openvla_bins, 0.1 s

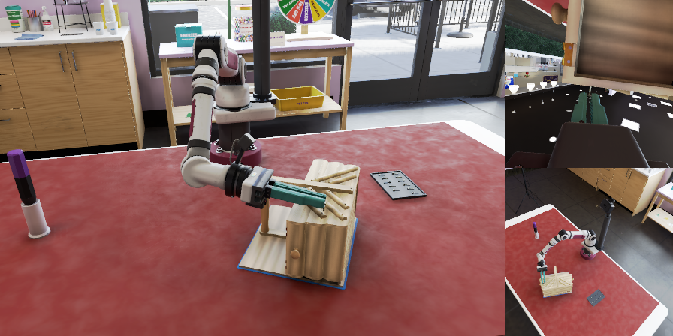R 122 60 755, 95 23 -22, 30 -40 87, 6. Camera 570, -2 -89 -45

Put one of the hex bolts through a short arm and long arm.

127 128 128 128 128 127 0
